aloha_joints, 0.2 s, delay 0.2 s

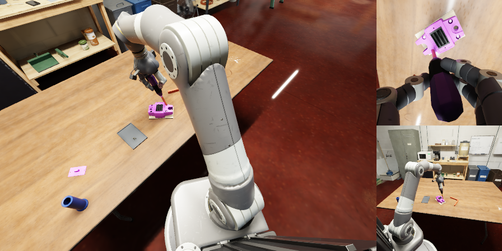R joints -21 30 2 80 -38 82 -43, 648 183 198, 9 -19 -98, 69 72 -8, 22, tips 0 -23 173, 30 10 175, 0 22 179, -30 99 175. Torso joints 625. Base. Camera 11 144 723, 56 -11 -82, -19 -98 0
[-0.372, 0.519, 0.035, 1.405, -0.659, 1.440, -0.744, 0.14, 0.000, -0.023, 0.173, 0.030, 0.010, 0.175, 0.000, 0.022, 0.179, -0.030, 0.099, 0.175, 0.625, 0.000, 0.000, 0.000]

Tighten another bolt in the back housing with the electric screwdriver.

[-0.280, 0.450, 0.066, 1.498, -0.529, 1.317, -0.778, 0.04, 0.000, -0.002, 0.163, 0.030, -0.002, 0.169, 0.000, -0.002, 0.169, -0.030, 0.099, 0.175, 0.625, 0.000, 0.000, 0.000]
